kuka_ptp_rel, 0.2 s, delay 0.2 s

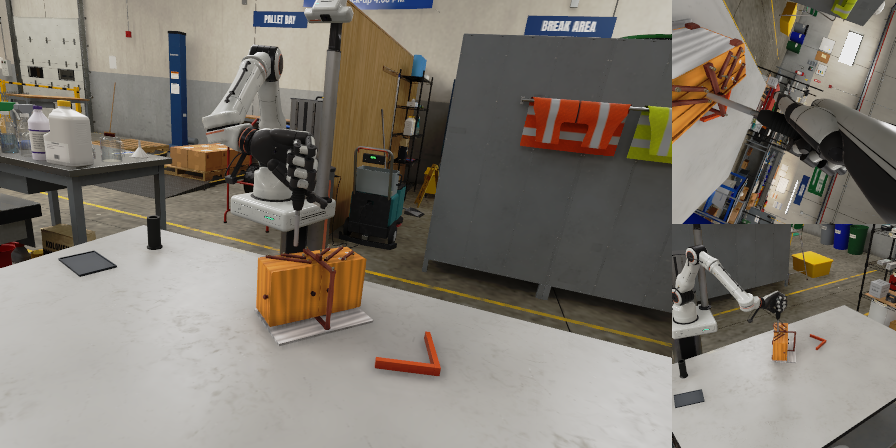R joints -30 26 96 -71 -76 5, 547 551 325, 47 82 -33, -86 51 1, 0, tips 92 136 113, 31 50 89, 8 51 79, -17 52 69, -42 62 70. Torso joints 482. Base. Camera 1173 1024 503, -81 -51 -30, -56 82 10

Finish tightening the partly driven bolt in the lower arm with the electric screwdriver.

PTP_REL {A1 -0.53, A2 0.15, A3 -0.03, A4 0.16, A5 0.56, A6 -0.32}
GRIP(0.5)
